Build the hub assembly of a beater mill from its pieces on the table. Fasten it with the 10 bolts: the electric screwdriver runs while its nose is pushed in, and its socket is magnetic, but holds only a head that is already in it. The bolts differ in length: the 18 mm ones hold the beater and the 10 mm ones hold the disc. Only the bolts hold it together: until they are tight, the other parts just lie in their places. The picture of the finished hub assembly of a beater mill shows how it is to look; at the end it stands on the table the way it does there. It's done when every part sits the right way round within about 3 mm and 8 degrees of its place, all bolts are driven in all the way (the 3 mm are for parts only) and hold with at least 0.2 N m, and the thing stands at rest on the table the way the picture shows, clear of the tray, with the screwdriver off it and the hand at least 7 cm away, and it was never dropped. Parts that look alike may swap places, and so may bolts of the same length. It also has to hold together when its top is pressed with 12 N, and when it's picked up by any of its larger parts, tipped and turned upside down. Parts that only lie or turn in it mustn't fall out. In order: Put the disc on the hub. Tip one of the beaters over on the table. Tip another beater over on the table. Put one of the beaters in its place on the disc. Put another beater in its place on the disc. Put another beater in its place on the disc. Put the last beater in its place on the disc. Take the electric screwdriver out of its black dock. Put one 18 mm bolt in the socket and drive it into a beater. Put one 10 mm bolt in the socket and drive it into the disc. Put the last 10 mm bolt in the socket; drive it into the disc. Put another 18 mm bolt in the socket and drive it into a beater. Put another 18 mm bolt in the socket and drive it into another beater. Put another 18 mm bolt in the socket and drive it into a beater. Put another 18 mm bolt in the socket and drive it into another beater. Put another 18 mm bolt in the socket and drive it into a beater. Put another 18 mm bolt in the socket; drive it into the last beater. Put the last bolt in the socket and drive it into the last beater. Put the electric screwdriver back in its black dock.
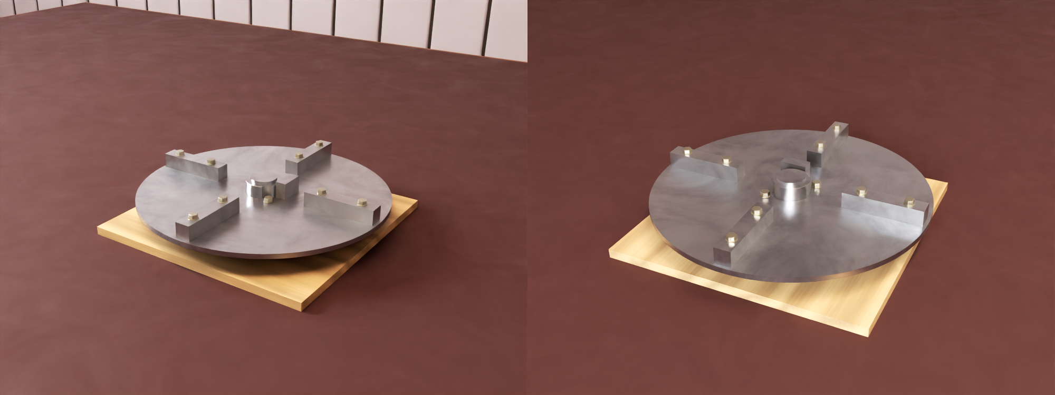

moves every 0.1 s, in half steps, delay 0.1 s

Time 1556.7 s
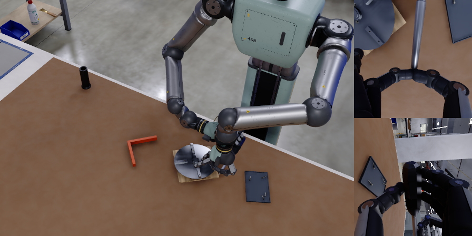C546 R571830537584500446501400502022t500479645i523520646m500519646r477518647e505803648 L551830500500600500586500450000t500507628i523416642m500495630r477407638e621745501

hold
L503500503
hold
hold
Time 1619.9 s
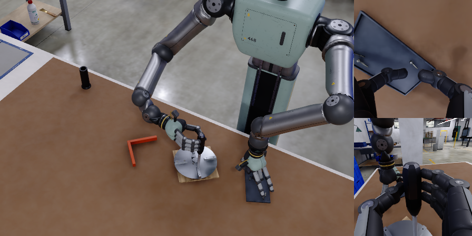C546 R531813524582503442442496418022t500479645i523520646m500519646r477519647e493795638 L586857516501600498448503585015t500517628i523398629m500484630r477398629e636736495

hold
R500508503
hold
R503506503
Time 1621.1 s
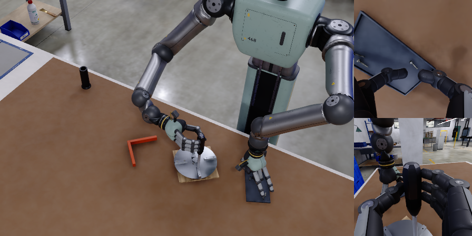C546 R531814524582503442442496418022t500479645i523520646m500519646r477519647e493795638 L586857516501600498448503585015t500517628i523398629m500484630r477398629e636736495

hold
hold
hold
hold
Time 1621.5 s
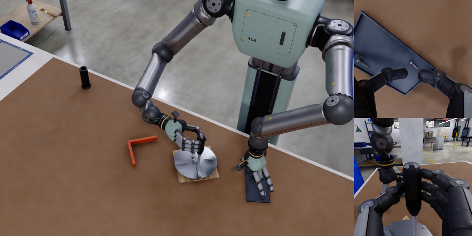C546 R531814524582503442442496418022t500479645i523520646m500519646r477519647e493795638 L586857516501600498448503585015t500517628i523398629m500484630r477398629e636736495

Re510508493
hold
R503508503
Rr500485495
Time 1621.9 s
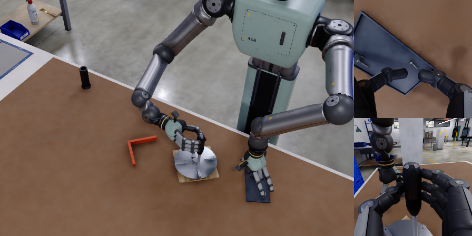C546 R531814524581503442442496418022t500479645i523520646m500519646r477519647e495796637 L586857516501600498448503585015t500517628i523398629m500484630r477398629e636736495

hold
hold
hold
R503508503
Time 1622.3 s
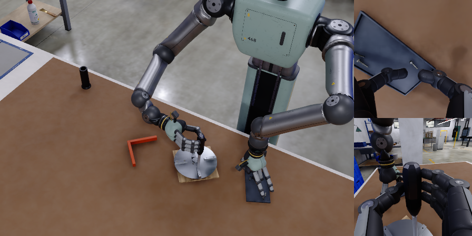C546 R530814524582503442442496418022t500479645i523520646m500519646r477519647e495796637 L586857516501600498448503585015t500517628i523398629m500484630r477398629e636736495

hold
hold
hold
hold
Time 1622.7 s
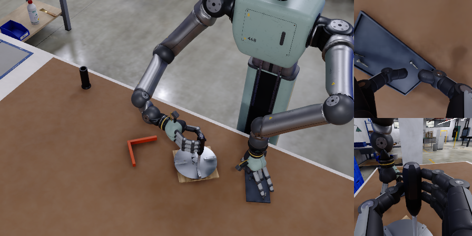C546 R530815524582503442442496418022t500479645i523520646m500519646r477519647e495796637 L586857516501600498448503585015t500517628i523398629m500484630r477398629e636736495

R503508503
L501500501t500499500
L501504501t500498500i500502501m500502499r500502502
L503508500500498500500i500503502r500504503
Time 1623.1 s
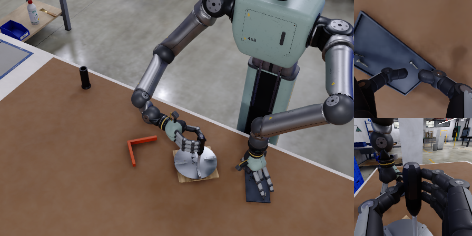C546 R531815524582503442442496418022t500479645i523520646m500519646r477519647e495797637 L586858516501600498448503585015t500517628i523398629m500484630r477398629e636736495

L501514499500496500500i500504504
R501508501 L501518499i500504503
L501516501t500501501i500498498m500500501r500497498
Ri500484494 L501512501i500496497r500496497
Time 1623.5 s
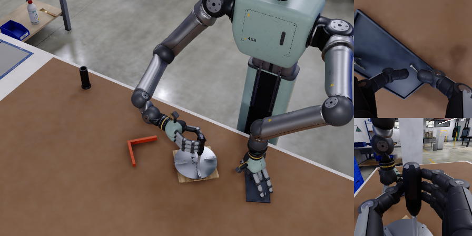C546 R530815524582503442442496418022t500479645i523520646m500519646r477519647e495796637 L586861516502600498447503585012t500515628i523402633m500486630r477402632e635739496

L501508501
R502508504 L503504500
L503502500
hold
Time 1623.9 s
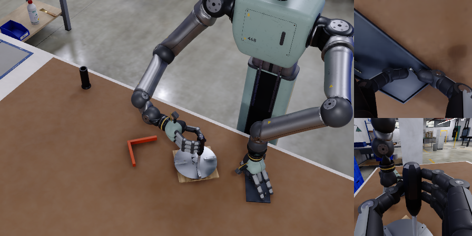C546 R530815524582503442442496418023t500480644i523521647m500520646r477519647e494796636 L586863516502600498447503585012t500516629i523397629m500486631r477398629e635740496

Rt500524490i500482493m500484494r500483493
R503508503
Rt500525489 Le513522501
Ri500484494m500486495r500485494
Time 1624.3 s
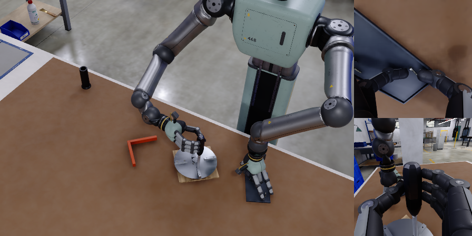C546 R530815524582503442442496418022t500479645i523520646m500519646r477519647e495796636 L586863516501600498447503585012t500516629i523397629m500486631r477398629e637741496

Rt500526488
L500500500t500498500m500502500
Lt500495500m500505500
hold
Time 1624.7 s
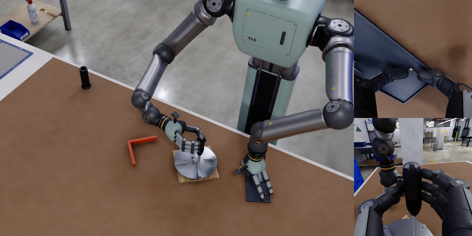C546 R531815524582503442442496418022t500479645i523520646m500519646r477519647e495796636 L586863516501600498447503585012t500515629i523397629m500486631r477398629e638742496

Lt500496500m500505500
Lt500496500m500505500
Lm500505500
Lt500496500m500505500
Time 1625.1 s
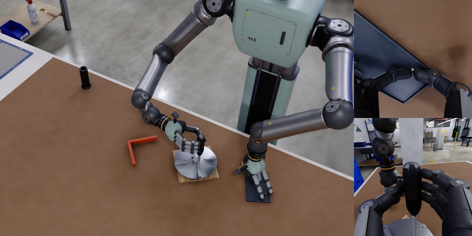C546 R530815524582503442442496418022t500479645i523520646m500519646r477519647e495796636 L586863516501600498447503585000t500510629i523397629m500492631r477398629e637742496

Lt500496500m500503500
Lt500500499m500502498
Lt500499498i500503503m500505497r500503502
Li500506505r500506505
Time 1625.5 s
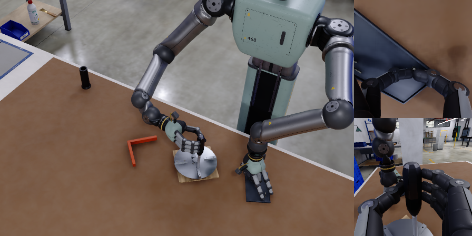C546 R530815524582503442442496418022t500479645i523520646m500519646r477519647e495796636 L586863516502600498447503585000t500509629i523397629m500494631r477398629e637742496

Lt500497498i500506505r500506505
Li500506505r500506505
Li500506505r500506505
Lt500497499i500506505r500506505
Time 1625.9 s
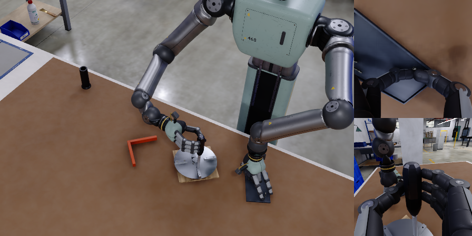C546 R531815524582503442442496418022t500479645i523520646m500519646r477519647e495796636 L586863516502600497447503584000t500509628i523403634m500495630r477401632e637742496

Li500503502r500506505e516524501
hold
L501502501501498501500i500502501
L500500503i500504503
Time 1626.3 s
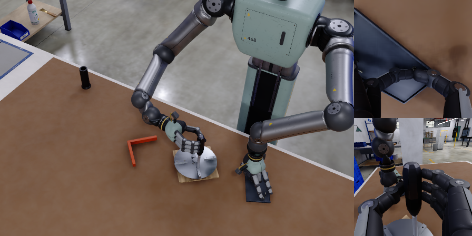C546 R531815524582503442442496418022t500479645i523520646m500519646r477519647e495796637 L586862516502600497447504584000t500509629i523406636m500495631r477402634e639745496

L500496503501500501500i500505503r500505504
L500492503
L500486503i500503502
L500482500i500504502
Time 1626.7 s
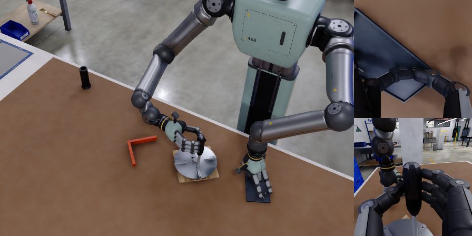C546 R530815524582503442442496418022t500479645i523520646m500519646r477519647e495796637 L586861516502600497446504584000t500509629i523411639m500495631r477406636e640744496

L501480499i500504502
L503486500i500503502
L501490501i500503501
hold
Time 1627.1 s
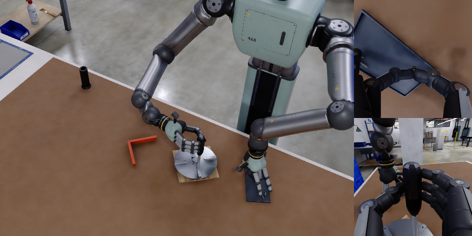C546 R530815524582503442442496418022t500479645i523520646m500519646r477519647e495796637 L586858516502600497446503584000t500509629i523414641m500495631r477407637e640742495

hold
hold
hold
hold
hold
hold
hold
hold
hold
hold
hold
hold
hold
Rt500526489r500485495
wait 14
L501494501
